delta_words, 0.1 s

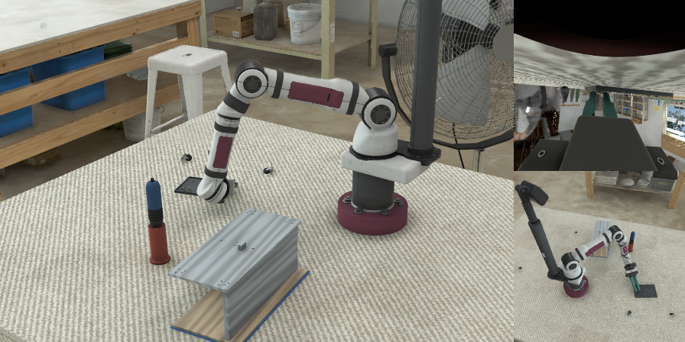R -117 866 1850, 6 39 92, -100 0 6, 12. Camera 887, -1 41 91, 100 3 0

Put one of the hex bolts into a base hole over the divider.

R right 1 down 5 away 1 tipaway 0
